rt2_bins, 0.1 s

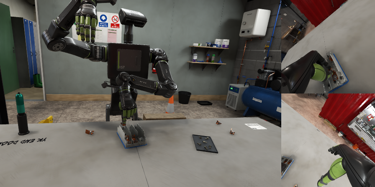R 515 -218 468, 0 0 -100, 100 0 0, 96, tips 15 -12 123, 21 106 124, 4 106 125, -13 107 122, -28 104 102. L 452 -68 86, -1 0 -100, -99 -16 1, 0, tips 16 -36 124, 16 -54 126, 7 -45 66, -10 -42 58, -22 -41 53. Base. Camera 1237 -176 441, -94 22 -25, 21 98 6

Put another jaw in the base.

0 128 128 128 128 128 128 0 128 128 128 128 128 128 128 128 128 128 128 128 128 128 128 128 128 126 128 128 128 255 128 128 128 128 128 128 128 128 128 128 128 128 128 128 128 128 128 128
